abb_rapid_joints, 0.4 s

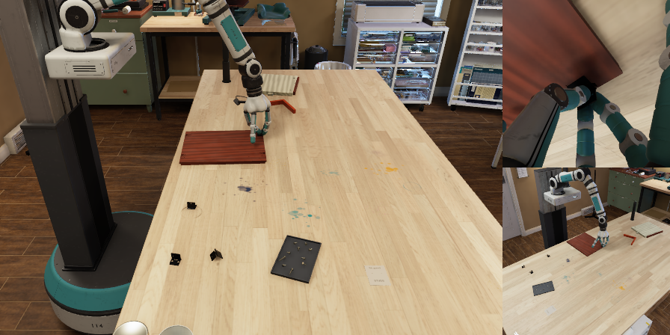R joints -11 63 89 -20 20 29, 653 88 790, 18 -8 -98, 98 2 18, 1, tips 0 -6 146, 102 -33 138, 6 7 147, -7 8 148, -102 -33 138. Torso joints 780. Base. Camera 638 -1382 1505, -2 86 -52, 100 2 0
MoveAbsJ [-11.2,62.6,89.3,-19.9,19.8,29.0], vmax, fine, tool0;
g_MoveTo 1.0;
Set_thumb [0.0,-6.4,146.0];
Set_index [101.9,-32.9,138.0];
Set_middle [6.0,6.8,147.2];
Set_ring [-6.7,7.5,147.6];
Set_little [-101.8,-33.0,138.2];
Set_torso [780.1];
Set_base [0.0,0.0,0.0];

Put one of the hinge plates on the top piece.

MoveAbsJ [-11.6,62.5,89.8,-20.5,19.6,29.9], vmax, fine, tool0;
g_MoveTo 0.0;
Set_thumb [0.0,-4.4,144.4];
Set_index [101.7,-32.7,138.2];
Set_middle [2.5,3.4,145.2];
Set_ring [-2.9,4.7,145.2];
Set_little [-101.7,-33.0,138.3];
Set_base [0.0,0.1,0.0];
